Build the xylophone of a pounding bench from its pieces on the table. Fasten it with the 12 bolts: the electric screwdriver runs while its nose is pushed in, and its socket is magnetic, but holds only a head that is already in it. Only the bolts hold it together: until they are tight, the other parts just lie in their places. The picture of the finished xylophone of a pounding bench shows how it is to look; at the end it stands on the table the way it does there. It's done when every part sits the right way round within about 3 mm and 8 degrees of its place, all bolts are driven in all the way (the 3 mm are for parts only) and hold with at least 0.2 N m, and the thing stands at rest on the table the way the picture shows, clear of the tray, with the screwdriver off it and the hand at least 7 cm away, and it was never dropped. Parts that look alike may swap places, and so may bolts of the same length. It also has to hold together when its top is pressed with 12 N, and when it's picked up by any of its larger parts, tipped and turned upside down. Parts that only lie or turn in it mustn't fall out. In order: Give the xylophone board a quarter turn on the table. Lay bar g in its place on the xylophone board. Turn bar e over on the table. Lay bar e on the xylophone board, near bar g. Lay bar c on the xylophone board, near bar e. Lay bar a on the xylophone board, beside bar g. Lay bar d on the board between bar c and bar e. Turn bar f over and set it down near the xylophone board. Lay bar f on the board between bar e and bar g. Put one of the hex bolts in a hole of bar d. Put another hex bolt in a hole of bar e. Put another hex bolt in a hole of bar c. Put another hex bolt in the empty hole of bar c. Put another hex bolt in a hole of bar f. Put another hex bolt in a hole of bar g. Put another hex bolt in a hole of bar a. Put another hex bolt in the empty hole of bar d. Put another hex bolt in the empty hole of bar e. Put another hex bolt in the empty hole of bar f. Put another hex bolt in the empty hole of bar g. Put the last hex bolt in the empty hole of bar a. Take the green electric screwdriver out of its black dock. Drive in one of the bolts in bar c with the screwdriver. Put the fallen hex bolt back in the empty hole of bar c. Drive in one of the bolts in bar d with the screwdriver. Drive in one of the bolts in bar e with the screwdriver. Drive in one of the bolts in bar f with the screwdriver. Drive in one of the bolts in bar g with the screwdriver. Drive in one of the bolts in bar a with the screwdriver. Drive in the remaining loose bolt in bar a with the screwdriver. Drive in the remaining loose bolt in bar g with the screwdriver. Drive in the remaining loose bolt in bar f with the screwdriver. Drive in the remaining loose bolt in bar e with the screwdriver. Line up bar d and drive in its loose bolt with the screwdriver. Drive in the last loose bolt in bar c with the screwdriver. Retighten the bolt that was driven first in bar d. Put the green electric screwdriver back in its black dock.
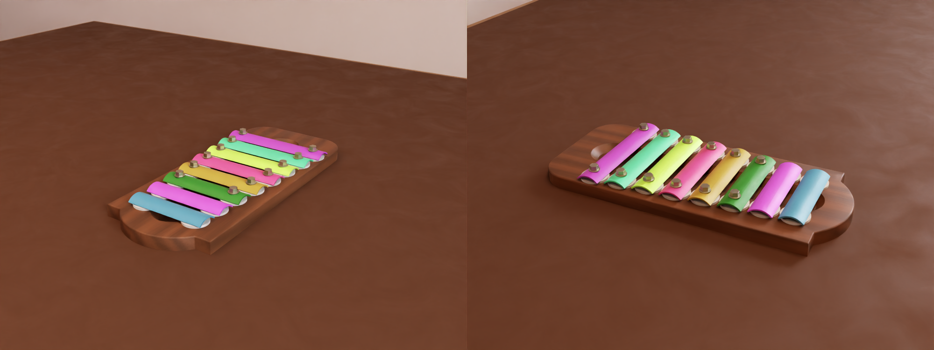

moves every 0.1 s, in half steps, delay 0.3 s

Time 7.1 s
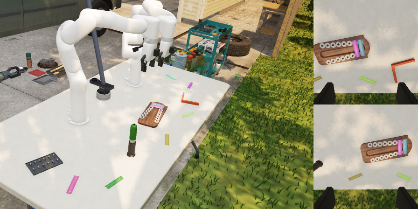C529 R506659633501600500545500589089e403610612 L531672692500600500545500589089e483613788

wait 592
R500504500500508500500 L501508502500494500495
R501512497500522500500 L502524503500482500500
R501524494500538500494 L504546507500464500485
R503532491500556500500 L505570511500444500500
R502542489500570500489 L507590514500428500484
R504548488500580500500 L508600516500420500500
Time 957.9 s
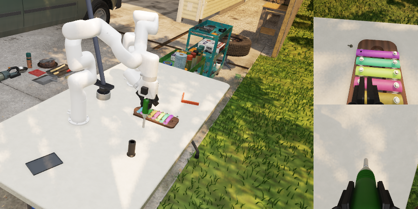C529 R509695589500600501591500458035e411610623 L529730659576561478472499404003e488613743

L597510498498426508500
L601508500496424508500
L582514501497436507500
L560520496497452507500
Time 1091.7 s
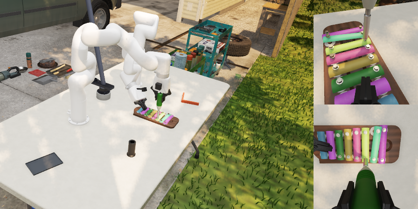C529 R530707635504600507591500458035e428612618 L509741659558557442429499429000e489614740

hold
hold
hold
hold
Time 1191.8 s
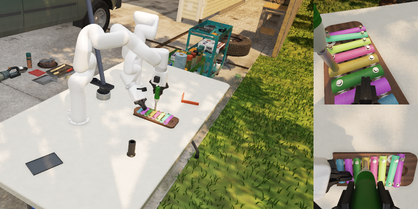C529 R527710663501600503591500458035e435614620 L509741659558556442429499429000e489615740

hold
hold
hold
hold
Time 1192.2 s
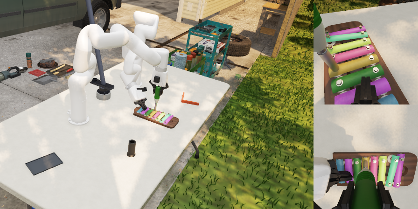C529 R527710663501600503591500458035e435614620 L509741659558556442429499429000e489615740

hold
hold
hold
hold
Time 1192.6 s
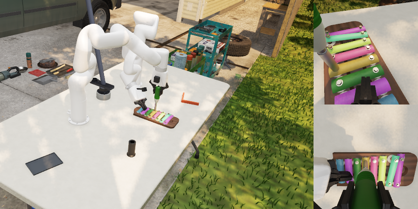C529 R527710663501600503591500458035e435614620 L509741659558556442429499429000e489615740

R498508497
R499500498
R499490498502500499500
R499482498
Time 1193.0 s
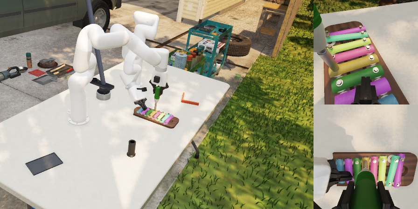C529 R527710663501600503591500458035e435614620 L509741659558556442429499429000e489615740

R502476496502500499500
R511472491503500501500
R518482481510500501500
R523496470516502502500
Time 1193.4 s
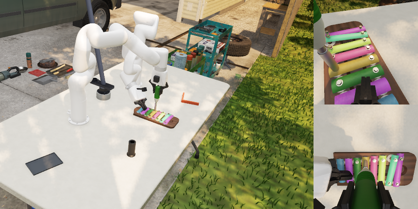C529 R527709662502600504591500458035e433613620 L509741659558557442429499429000e489614740

R528500470517500501500
R526500473514500500500
R518498481509500499500
R509498489504500499500
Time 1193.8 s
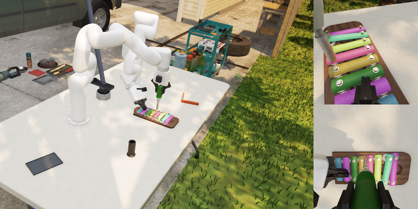C529 R531706658502599512591503458035e433613619 L509741659558557442429499429000e489614740

R502498499
hold
hold
hold
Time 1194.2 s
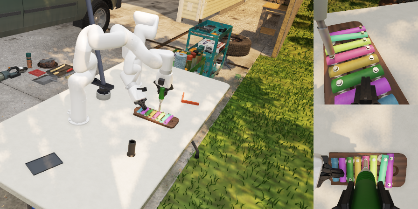C529 R534706655502598517591506459035e435614617 L509741659558556442429499429000e489614740

hold
hold
hold
hold
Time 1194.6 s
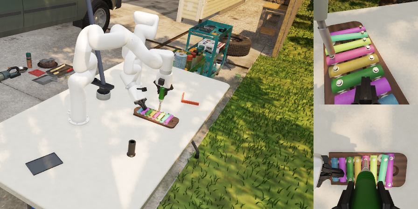C529 R534706654502598517591506459035e435614617 L509741659558557442429499429000e489614740

hold
R500502500502500499500
R501506502
R500506500
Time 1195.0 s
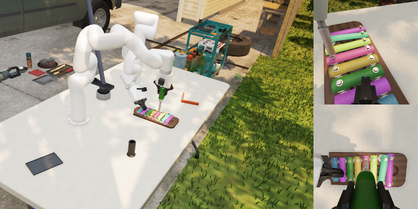C529 R534706654502598517591506459035e435614617 L509741659558557442429499429000e489614740

R500504500
R500502500
R498502501
hold
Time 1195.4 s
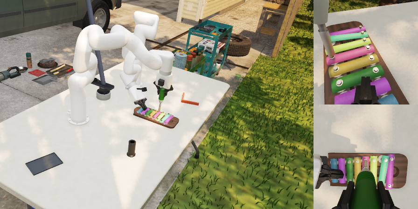C529 R534707654502598518591506459035e435614617 L509741659558557442429499429000e489614740

R499500503
R501500504498500501500
hold
R501500504497500499500
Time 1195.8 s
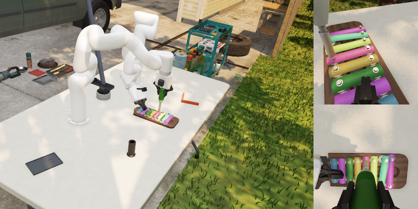C529 R534708655502598518591506459035e435614617 L509741659558556442429499429000e489614740

R501500504
R499498506
hold
R499500506500500500500
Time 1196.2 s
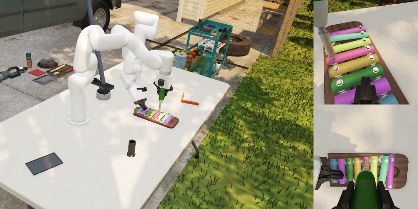C529 R534708655502599516591505459035e435614617 L509741659558556442429499429000e489614740

R500500507
R499502510496500501500
R501504512494500499500
R500504514493500500500
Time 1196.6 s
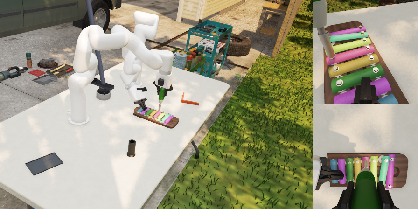C529 R534708656502599514591504458035e435614617 L509741659558556442429499429000e489614740

R500504514493500500500
R500504514493500500500
R499506513493500500500
R499506510
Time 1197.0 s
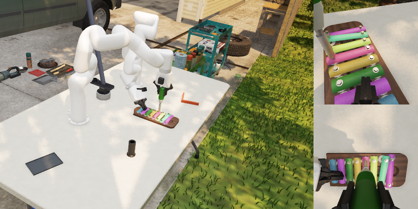C529 R534708658502600508591501458035e437615618 L509741659558557442429499429000e489614740

R499506503500500500500
hold
hold
hold
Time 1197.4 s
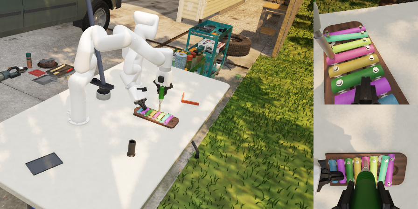C529 R534708660502600503591499458035e439616619 L509741659558556442429499429000e489614740

hold
R500502500
R499500498
hold
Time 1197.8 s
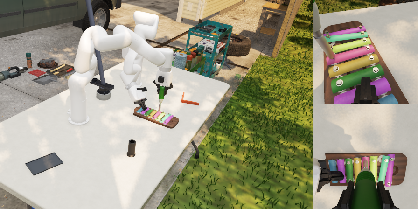C529 R534708660502600503591499458035e439616619 L509741659558556442429499429000e489614740

R499504498
R500506500
R500510500
R500510500
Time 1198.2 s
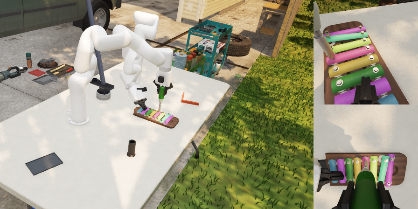C529 R534708660502600503591499458035e438615619 L509741659558556442429499429000e489614740

hold
R499508498
R499510498
hold
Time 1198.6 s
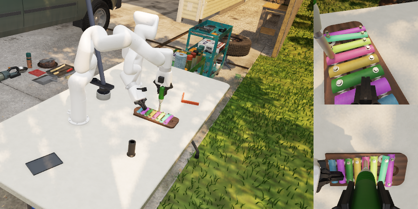C529 R534709660502600503591499458035e439616619 L509741659558556442429499429000e489614740

R500510500
hold
R500510500
R499510498
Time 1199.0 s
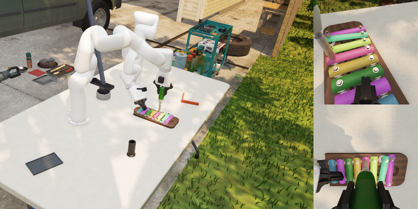C529 R534709660502600503591499458035e439616619 L509741659558556442429499429000e489614740

hold
R499510498
hold
R499512498
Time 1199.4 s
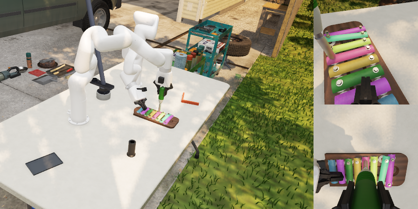C529 R534709660502600503591500458035e439616619 L509741659558556442429499429000e489614740

hold
hold
R499512498
hold
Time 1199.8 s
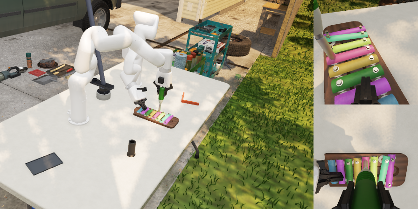C529 R534710660502600503591500458035e439616619 L509741659558556442429499429000e489614740

hold
R497512499
hold
hold
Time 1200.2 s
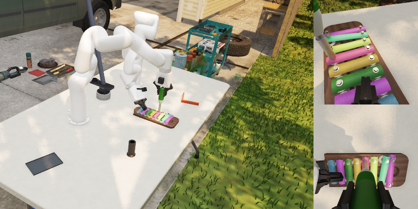C529 R534710660502600503591500458035e439616619 L509741659558556442429499429000e489614740

hold
hold
hold
hold
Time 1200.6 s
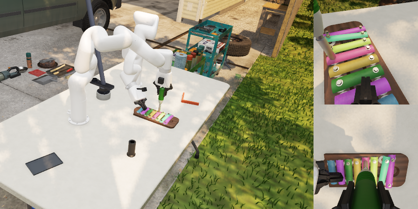C529 R534710660502600503591499459035e439616619 L509741659558556442429499429000e489614740

hold
hold
hold
hold
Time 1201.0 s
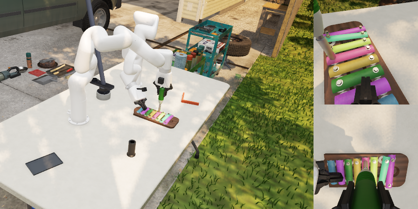C529 R534710660502600503591499458035e439616619 L509741659558556442429499429000e489615740

hold
hold
hold
hold
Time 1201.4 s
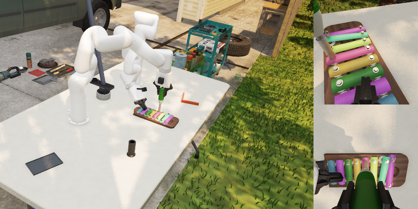C529 R534710660502600503591499458035e439616619 L509741659558556442429499429000e489615740

hold
hold
hold
hold
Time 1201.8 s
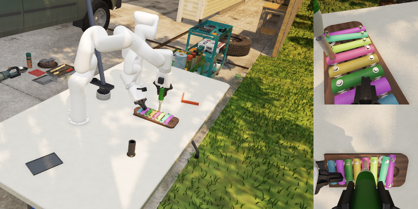C529 R534710660502600503591499458035e439616619 L509741659558556442429499429000e489615740

hold
hold
hold
hold
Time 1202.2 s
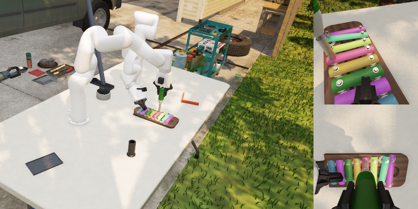C529 R534710660502600503591499458035e439616619 L509741659558556442429499429000e489615740

hold
hold
hold
hold
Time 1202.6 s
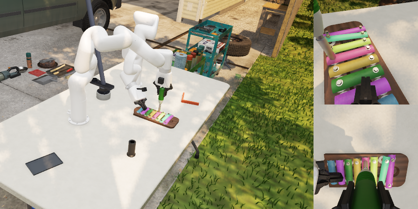C529 R534710660502600503591499458035e439616619 L509741659558556442429499429000e489615740

hold
hold
hold
R500502500
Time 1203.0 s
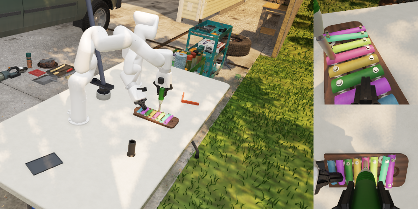C529 R534710660502600503591499458035e439616619 L509741659558556442429499429000e489615740

R500492500
R498482501
R499476498
R509472492504500502500
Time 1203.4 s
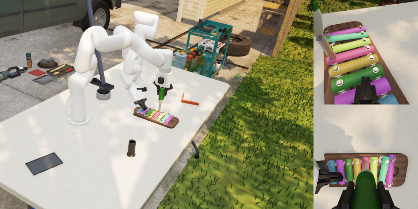C529 R534710660502600503591500458035e439616619 L509741659558556442429499429000e489614740

R519482482508500502500
R528496470512500504500
R531500470517500503500
R531498470516500502500
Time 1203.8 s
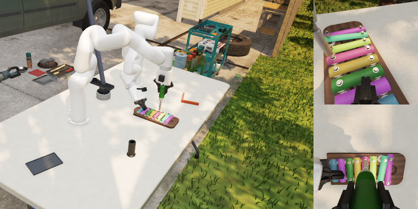C529 R535706659502600505591500458035e438615619 L509741659558557442429499429000e489614740

R525500476511500502500
R513500487506500501500
hold
hold
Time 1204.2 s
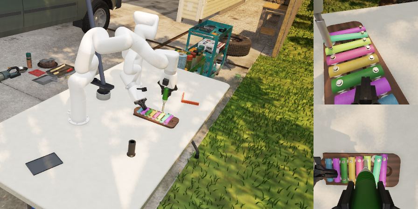C529 R540706653500599516591507459035e441617615 L509741659558556442429499429000e489614740

hold
hold
hold
hold
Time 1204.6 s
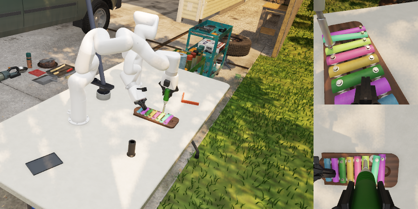C529 R541706652500599517591507459035e443617614 L509741659558557442429499429000e489614740

hold
hold
hold
R500500500
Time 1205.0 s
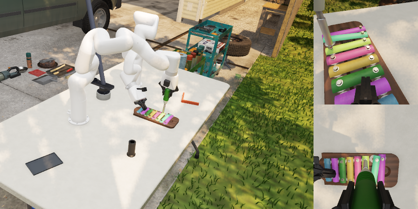C529 R541706652500599517591507459035e443617614 L509741659558557442429499429000e489614740

R500504500501500502500
R500506500
R500504500
R501500502
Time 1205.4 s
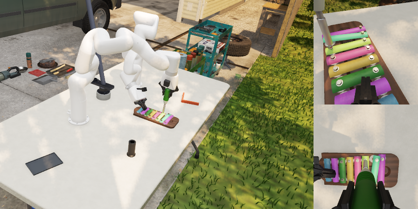C529 R541706652500599517591507459035e443617614 L509741659558557442429499429000e489614740

hold
R499500503
hold
R498500504
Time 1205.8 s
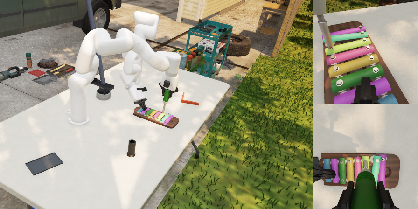C529 R541708652499598517591508459035e443618614 L509741659558556442429499429000e489614740

R498500504
R499500506
R499498506500500500500
R499500506500500500500
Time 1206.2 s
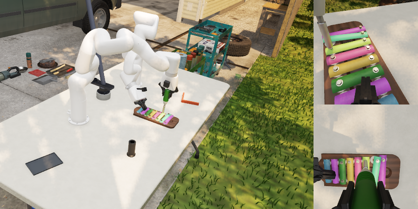C529 R541708653499599517591508459035e443618614 L509741659558556442429499429000e489614740

R499500506500500500500
R498502508497500499500
R496502512494500499500
R496504515492500498500
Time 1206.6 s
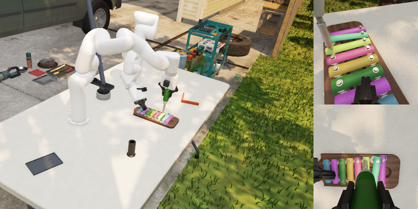C529 R541708653500599515591507458035e443618615 L509741659558556442429499429000e489614740

R497506514493500497500
R497506514493500497500
R496504512493500497500
R497506509494498499500
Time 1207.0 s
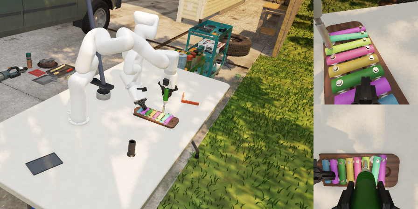C529 R541708656501600509591503458035e443618616 L509741659558556442429499429000e489614740

hold
hold
hold
R498504501
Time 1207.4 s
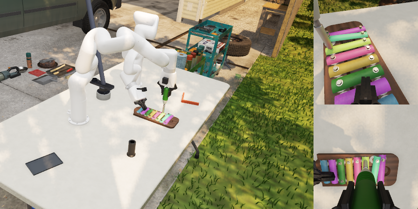C529 R540708658503600503591499458035e443618618 L509741659558557442429499429000e489614740

hold
hold
R500500500
hold
